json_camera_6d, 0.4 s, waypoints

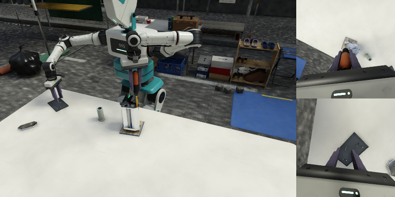R -657 1 1488, 2 82 57, -18 57 -80, 46. L -65 -60 1067, 2 82 57, -96 18 -23, 29. Base. Camera 887, -2 -82 -58
{"right": {"position": [-0.657, 0.001, 1.488], "rotation": [0.983, 0.087, -0.165, -0.185, 0.567, -0.803], "gripper": 0.046}, "left": {"position": [-0.065, -0.060, 1.067], "rotation": [0.293, 0.543, -0.787, -0.956, 0.180, -0.232], "gripper": 0.029}, "base": [0.000, 0.000, 0.000]}

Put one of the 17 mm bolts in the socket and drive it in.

{"right": {"position": [-0.657, 0.001, 1.487], "rotation": [0.983, 0.087, -0.164, -0.185, 0.567, -0.803], "gripper": 0.046}, "left": {"position": [-0.064, -0.055, 1.071], "rotation": [0.292, 0.546, -0.785, -0.956, 0.182, -0.229], "gripper": 0.019}, "base": [0.000, 0.000, 0.000]}
